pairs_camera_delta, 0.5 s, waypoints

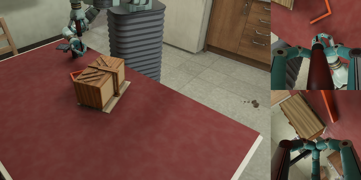R -363 -248 1512, 56 71 -42, 61 -2 79, 2, tips 0 -9 133, 8 5 133, -8 4 133. L -356 -375 1418, -1 80 60, -85 31 -42, 27, tips 0 27 132, 17 -8 131, -17 -8 131. Base. Camera 835, -1 -79 -61

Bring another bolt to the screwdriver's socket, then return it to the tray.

R: position x=+0 y=+0 z=-1 grip=-2 thumb thumb_x=+0 thumb_y=+0 thumb_z=+0 index index_x=-2 index_y=-1 index_z=+0 middle middle_x=+0 middle_y=+0 middle_z=+0 | L: position x=-3 y=-1 z=+4 rotation rx=-0.6 ry=-29.4 rz=-22.4 grip=-15 thumb thumb_x=+0 thumb_y=-18 thumb_z=-11 index index_x=-17 index_y=+16 index_z=-18 middle middle_x=+9 middle_y=+7 middle_z=-7 | base forward=+0 left=+0 turn_left=+0.0
